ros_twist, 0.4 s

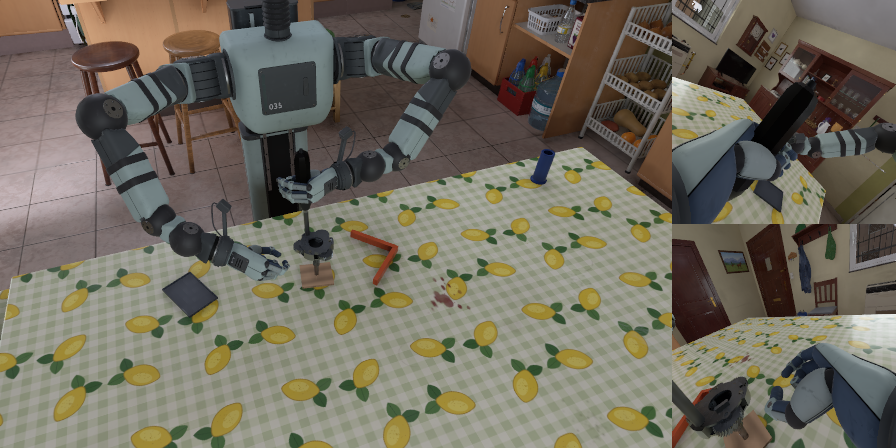R 521 -130 140, -24 85 -47, 96 27 0, 7, tips 14 25 91, 15 54 91, 5 36 62, -8 34 55. L 416 -98 265, -49 -87 -2, -87 49 1, 0, tips 12 -48 97, 18 -43 104, 3 -42 103, -11 -41 102. Base. Camera 1211 -264 882, -69 25 -68, 34 94 1

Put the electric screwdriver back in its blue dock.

right_twist: {linear: {x: 0.000, y: 0.001, z: 0.000}, angular: {x: 0.00, y: 0.00, z: 0.00}}
right_gripper: {position: 0.008}
right_thumb: {thumb_x: 0.000, thumb_y: 0.000, thumb_z: 0.000}
right_index: {index_x: 0.000, index_y: 0.000, index_z: 0.000}
right_middle: {middle_x: 0.000, middle_y: 0.000, middle_z: 0.000}
right_ring: {ring_x: 0.000, ring_y: 0.000, ring_z: 0.000}
left_twist: {linear: {x: 0.000, y: 0.002, z: 0.028}, angular: {x: 0.00, y: 0.00, z: 0.00}}
left_gripper: {position: 0.000}
left_thumb: {thumb_x: -0.003, thumb_y: 0.008, thumb_z: 0.005}
left_index: {index_x: 0.000, index_y: -0.003, index_z: 0.003}
left_middle: {middle_x: 0.002, middle_y: -0.003, middle_z: 0.003}
left_ring: {ring_x: -0.002, ring_y: -0.001, ring_z: 0.003}
cmd_vel: {linear: {x: 0.000, y: 0.000}, angular: {z: 0.000}}
